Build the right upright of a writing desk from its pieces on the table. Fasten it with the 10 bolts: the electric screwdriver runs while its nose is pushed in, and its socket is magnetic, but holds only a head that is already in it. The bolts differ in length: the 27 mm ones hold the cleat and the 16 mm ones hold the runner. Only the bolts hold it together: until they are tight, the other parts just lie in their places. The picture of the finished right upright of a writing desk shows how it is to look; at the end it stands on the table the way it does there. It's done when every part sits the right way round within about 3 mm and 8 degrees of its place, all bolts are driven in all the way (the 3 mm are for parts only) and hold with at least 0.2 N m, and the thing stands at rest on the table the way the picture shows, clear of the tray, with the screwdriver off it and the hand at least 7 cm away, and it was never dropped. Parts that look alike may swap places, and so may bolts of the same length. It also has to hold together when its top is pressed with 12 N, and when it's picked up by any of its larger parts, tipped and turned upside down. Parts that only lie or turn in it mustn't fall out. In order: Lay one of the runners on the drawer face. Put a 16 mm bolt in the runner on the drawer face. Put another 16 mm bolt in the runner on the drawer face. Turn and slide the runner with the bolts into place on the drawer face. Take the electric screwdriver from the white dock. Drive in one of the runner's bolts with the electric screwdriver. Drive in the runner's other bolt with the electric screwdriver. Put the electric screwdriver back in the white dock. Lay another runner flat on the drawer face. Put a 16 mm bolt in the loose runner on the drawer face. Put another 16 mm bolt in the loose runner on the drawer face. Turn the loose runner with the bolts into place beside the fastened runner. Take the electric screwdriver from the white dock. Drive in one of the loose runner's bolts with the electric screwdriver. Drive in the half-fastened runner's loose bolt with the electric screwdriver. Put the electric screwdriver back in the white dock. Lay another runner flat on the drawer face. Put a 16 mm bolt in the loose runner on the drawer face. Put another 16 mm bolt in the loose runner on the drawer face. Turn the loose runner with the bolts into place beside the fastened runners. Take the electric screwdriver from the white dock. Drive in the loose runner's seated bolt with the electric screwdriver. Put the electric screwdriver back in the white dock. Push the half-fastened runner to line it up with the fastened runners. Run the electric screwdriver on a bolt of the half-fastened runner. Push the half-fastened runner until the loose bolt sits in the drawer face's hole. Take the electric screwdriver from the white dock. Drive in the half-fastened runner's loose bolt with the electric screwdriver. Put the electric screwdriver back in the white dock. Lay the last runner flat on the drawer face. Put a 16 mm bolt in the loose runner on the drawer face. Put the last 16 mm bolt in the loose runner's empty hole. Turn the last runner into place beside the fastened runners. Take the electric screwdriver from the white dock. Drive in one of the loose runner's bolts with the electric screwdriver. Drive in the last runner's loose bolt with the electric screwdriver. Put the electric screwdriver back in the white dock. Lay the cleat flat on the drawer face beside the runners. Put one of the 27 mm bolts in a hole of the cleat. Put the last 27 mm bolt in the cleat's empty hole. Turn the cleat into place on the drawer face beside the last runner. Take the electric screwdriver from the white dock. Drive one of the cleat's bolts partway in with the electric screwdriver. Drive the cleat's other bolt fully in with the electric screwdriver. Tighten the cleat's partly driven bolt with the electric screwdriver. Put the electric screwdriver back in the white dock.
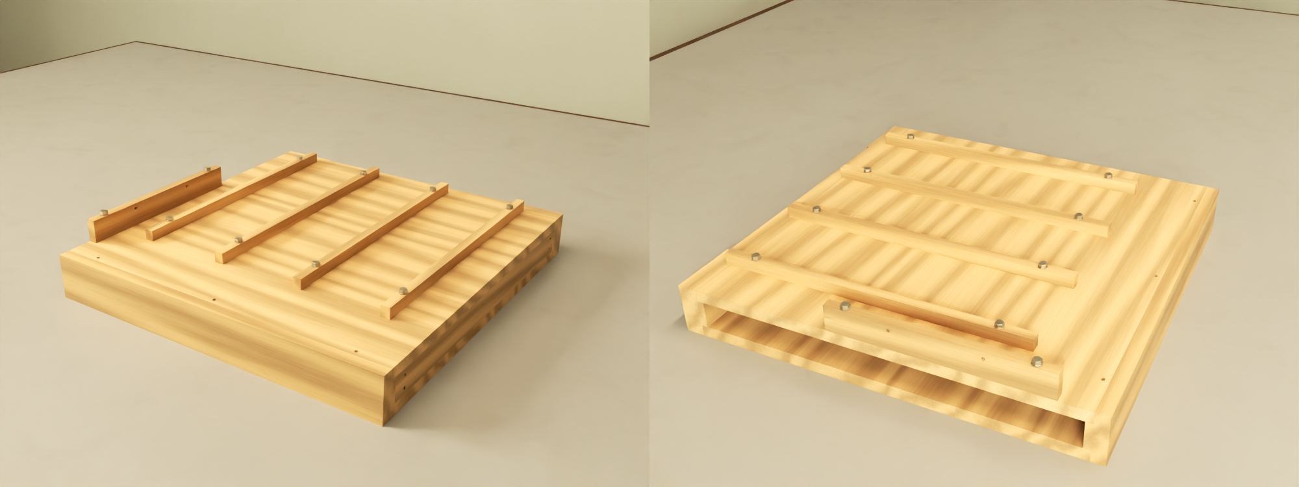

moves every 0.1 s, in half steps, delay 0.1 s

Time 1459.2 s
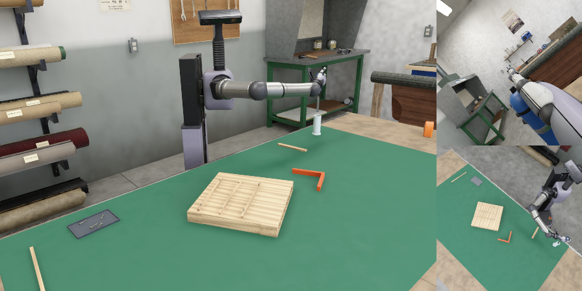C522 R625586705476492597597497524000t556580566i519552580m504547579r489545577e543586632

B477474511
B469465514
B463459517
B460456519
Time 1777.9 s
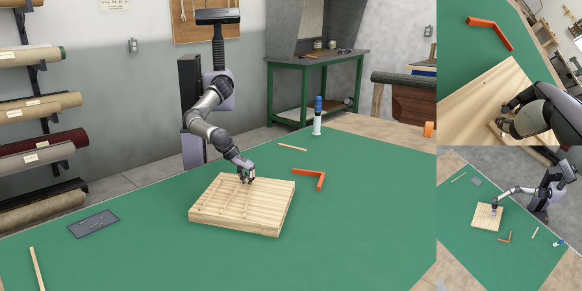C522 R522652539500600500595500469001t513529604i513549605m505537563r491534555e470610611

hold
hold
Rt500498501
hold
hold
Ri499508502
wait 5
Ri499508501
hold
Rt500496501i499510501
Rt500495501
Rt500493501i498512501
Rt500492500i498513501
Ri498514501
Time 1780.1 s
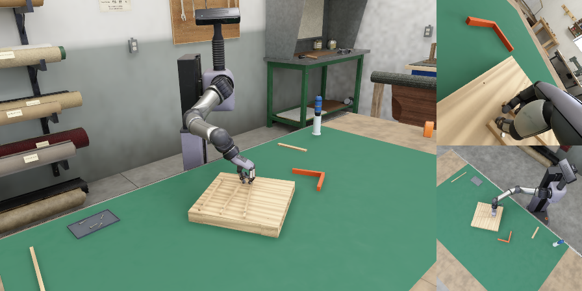C522 R522652539500600500595500469002t513529603i513550604m505537563r491534555e470610611

Ri498516502
Rt500488503i498516502
hold
Rt500488502
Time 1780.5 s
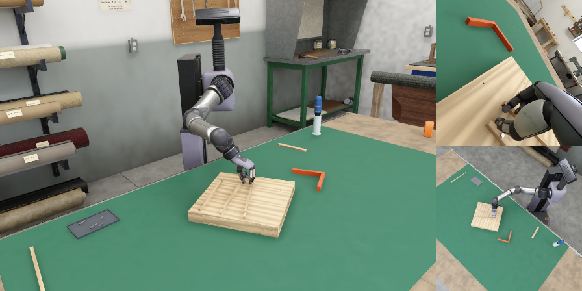C522 R522652539501600500595499469004t513528604i513552605m505537563r491534555e470610611

Ri497516502
Rt500487502
hold
R502502500500500502500t501486502
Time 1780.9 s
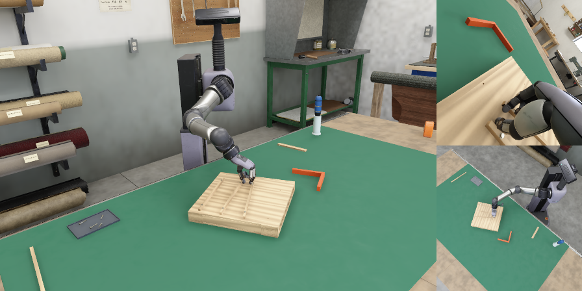C522 R522652539501600500595499469004t512528604i513553606m505537563r491534555e470610611

hold
Rt501486502
hold
Rt501485502
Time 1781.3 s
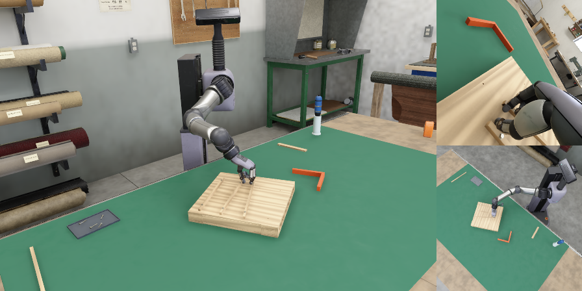C522 R522652539500600500595500469005t513527604i513553606m505537563r491534555e470610611

Ri498515500
hold
hold
Rt501485501
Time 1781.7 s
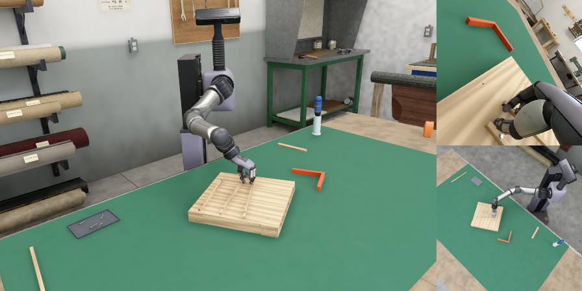C522 R522652539500600500595500469006t513527604i513553605m505537563r491534555e470610611

Rt500484501i498515502
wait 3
Rt500484502
hold
Rt500483502
hold
hold
Rt500481502i497518502
Rt500480502
Rt500478501i498521501
R500504502t500477501
Rt500476500i498522500
Ri497523501
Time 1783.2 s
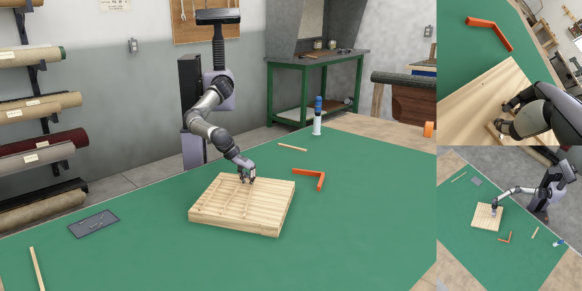C522 R523652539500600500595500469007t513526604i513554605m505537563r491534555e470610611

Rt500476500
Rt500475501
Ri498520500
Rt500474501
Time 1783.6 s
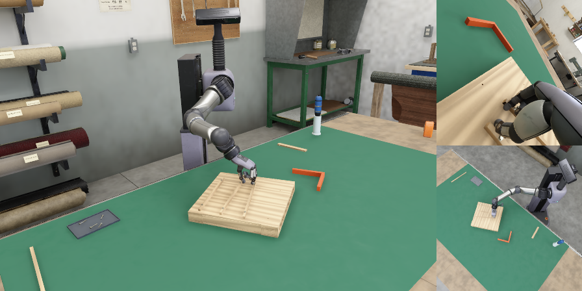C522 R523652539501600500595499469010t513525603i512557606m505537563r491534555e470610611

Rt500474501
Rt500474501
hold
Rt500477501i498514500
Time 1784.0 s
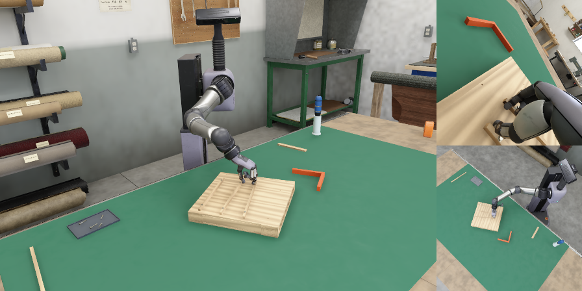C522 R523652539500600500595500469013t513523604i512560606m505537563r491534555e470610611

Ri498513500
Ri498512500
hold
Ri499511500
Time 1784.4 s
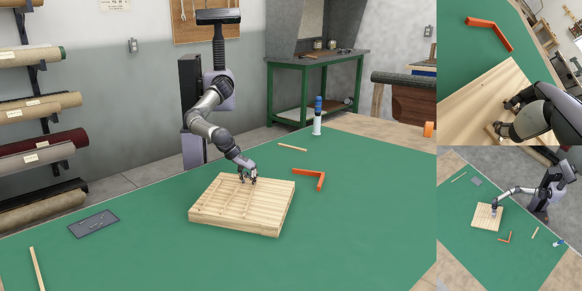C522 R523652539500600500595500469013t512522604i512559606m505537563r491534555e470610611

Ri499511500
Ri499510500
hold
Rt501478501i499509501
hold
Ri499508501
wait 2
Ri500507501
Rt501479500
Ri500506501
Ri500506500
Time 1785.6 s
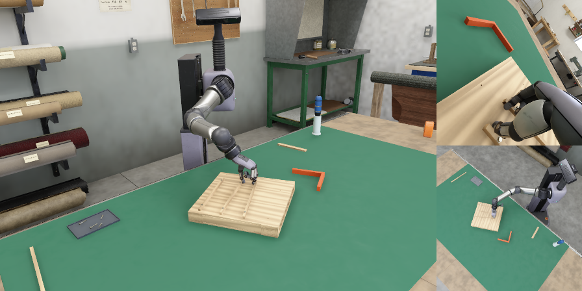C522 R523651539500600500595500469014t513521605i512559606m505537563r491534555e470609611

Rt501480500
Ri500505500
hold
Rt500481500
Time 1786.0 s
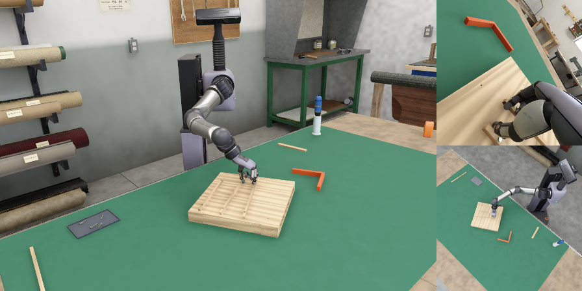C522 R523652539500600500595500469014t513521605i513558605m505537563r491534555e470609611

Ri499504501
Rt500482500
hold
Ri500503500
Rt501483500
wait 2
Rt501484501i500502500
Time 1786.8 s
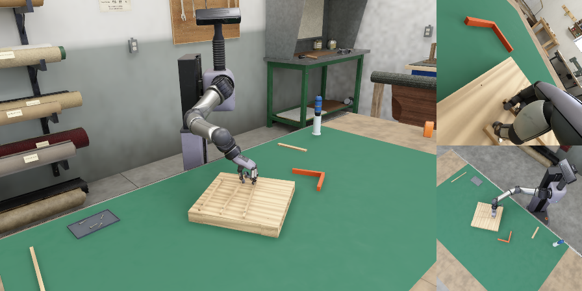C522 R524652539500600500595500469014t512521604i513558605m505537563r491534555e470610611

hold
Rt501485502
hold
Rt501486502
Rt501486501i499501501
hold
Rt501486501
hold
Rt501487501i501500500
Ri500499500
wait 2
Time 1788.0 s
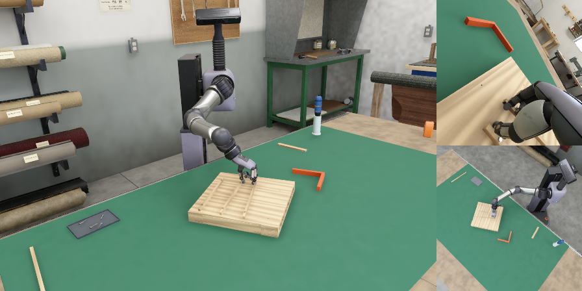C522 R523652539500600500595500469013t513521605i513558606m505537563r491534555e470610611

Rt501488501i500499499
hold
hold
hold
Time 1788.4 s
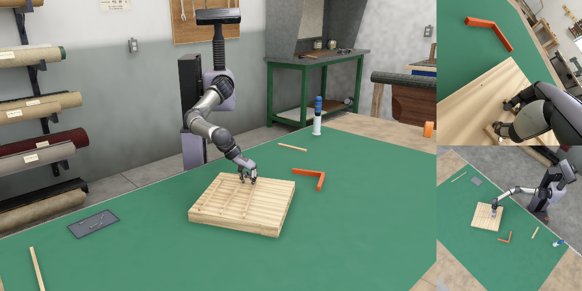C522 R523652539500600500595500469012t512521604i512556605m505537563r491534555e470610611

hold
hold
Rt501489501
hold
hold
hold
Rt502489501
Rt502490501
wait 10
Rt501488501i500502501
R496504504
R498504502t501486500i500503500
R500504502t501485500
R502504502t501483500i500505499
R502504502t501483500i500507500
R502502502t502483501i500509501
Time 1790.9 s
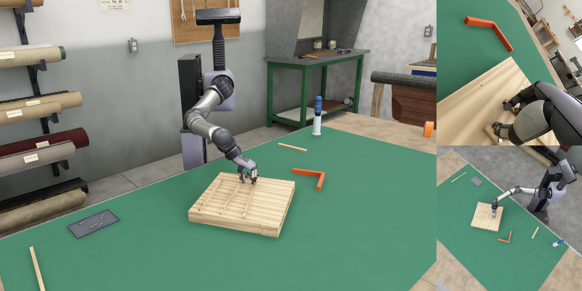C522 R524652538500600500595500469014t513520604i513556604m505537563r491534555e471609611

Rt502483501i500510501
Ri500512502
Rt501483501i499513502
Ri499515502
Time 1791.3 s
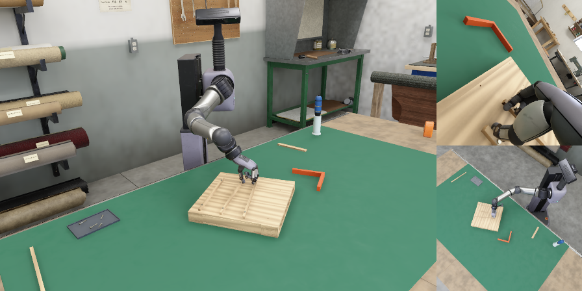C522 R524652538500600500595500469015t513518604i513555604m505537563r491534555e471609611

Ri499516501
Rt501482500i499517501
R500504502i499518501
Rt501481500i499519501
Ri499521501
Ri498522501
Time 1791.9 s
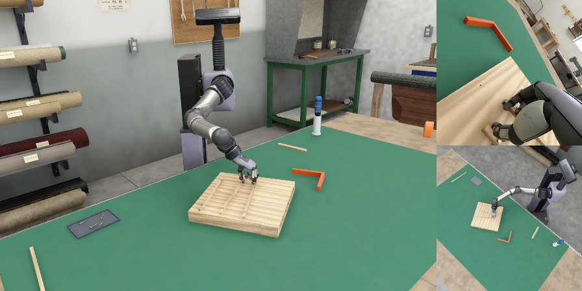C522 R524652538500600500595500469014t513519604i514556604m505537563r491534555e471609611

Rt500480501i498523501
Rt500480500i498524500
Rt500482501i498520500
Rt500484501i498517500
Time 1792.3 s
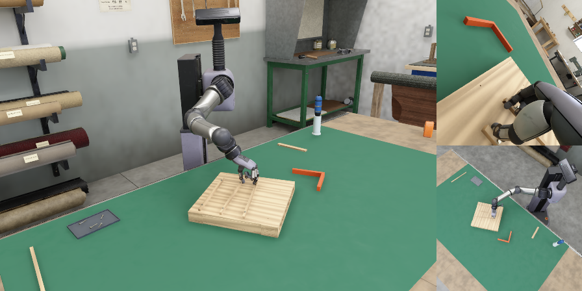C522 R524652538500600500595500469018t513518604i513561605m505537562r491534555e471609611

Rt500486501i499513500
Rt500486500i499512500
hold
Rt500485500
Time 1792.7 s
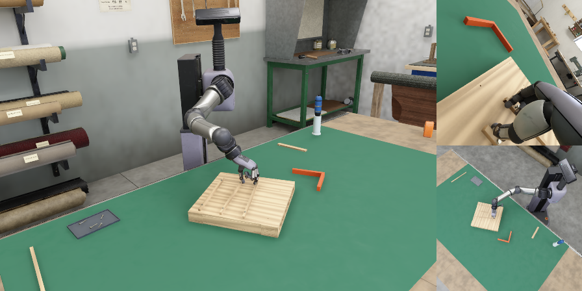C522 R524652538500600500595500469019t513518605i513563606m505537562r491534555e471609610

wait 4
Rt499484499i499511499
hold
hold
Rt499484500
hold
Rt499485501i499511501
Rt500486501
hold
Rt500487500
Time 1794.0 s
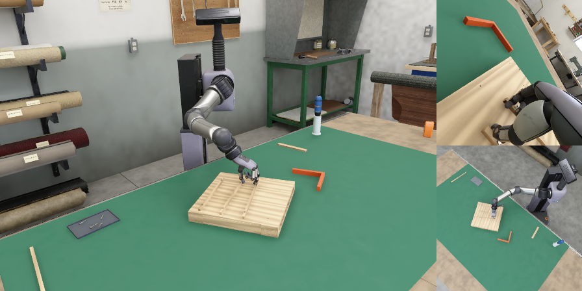C522 R524652538500600500595500469019t513517604i512562605m505537562r491534555e471609610

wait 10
Rt499486501
hold
hold
hold
hold
hold
hold
Rt499486500
hold
hold
Ri500510501
hold
Rt499485500
hold
hold
hold
hold
Ri499511500
hold
hold
hold
Ri499511499
hold
Rt498485500
hold
hold
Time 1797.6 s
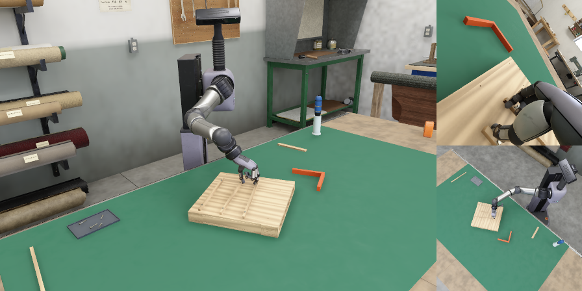C522 R524652538500600500595500469019t513517604i513562605m505537562r491534555e471609610

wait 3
Rt499483499i500513500
R502502502
R504502500t499480499i500515500
Ri500516500
R506502500i500517500
Ri499519500
Ri499520500
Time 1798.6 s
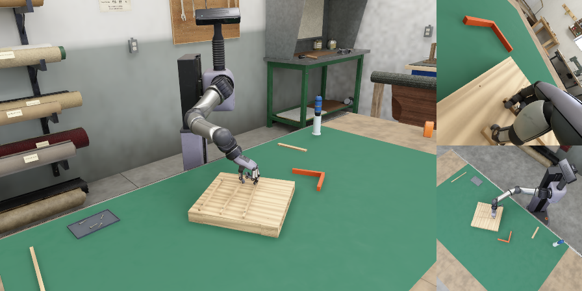C522 R524652538500600500595500469020t513516604i513561605m505537562r491534555e472609610

Rt499484499i499518500
Rt499485499
Ri499519500
Rt499487499i499520500
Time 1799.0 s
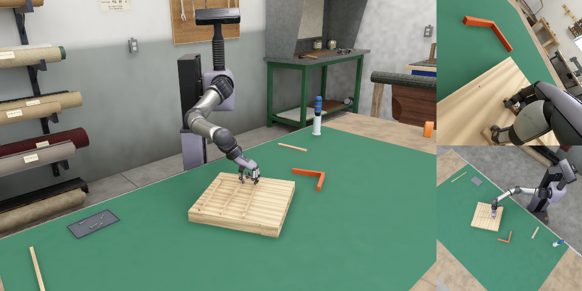C522 R525652538500600500595500469022t513515604i513562605m505537562r491534555e472609610

Ri499520499
Rt500488499i499521499
Rt500488499
Rt500489499i499522498
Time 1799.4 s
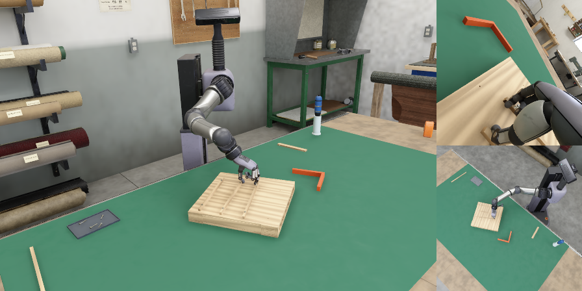C522 R524652538500600500595500469022t513515603i513562605m505537562r491534555e472609610

Rt500488500
Ri499522498
Rt500487500i499523498
hold
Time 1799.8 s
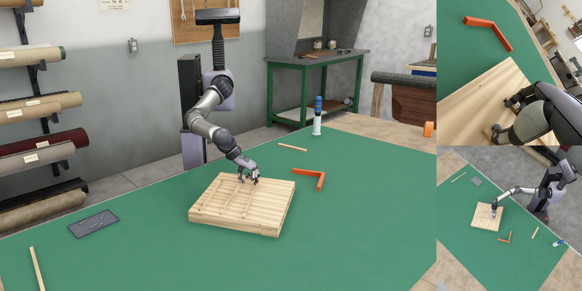C522 R524652538500600500595500469021t513516602i513563605m505537562r491534555e472609610

hold
Ri498524498
Rt501489501i499518498
Rt501491501i499514498
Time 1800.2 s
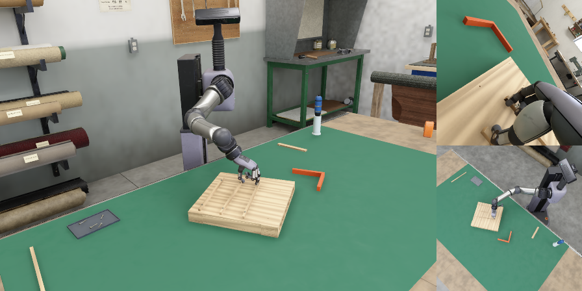C522 R525652538500600500595500469024t513515601i513568606m505537563r491534555e472609610

hold
Ri499513499
hold
Rt501492501
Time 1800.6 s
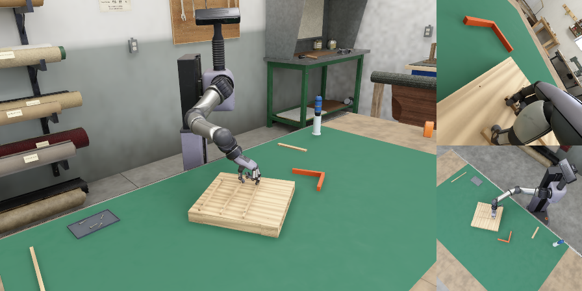C522 R525652538500600500595500469024t513515602i513567605m505537563r491534555e472609610

hold
Ri499512499
hold
Rt502493501
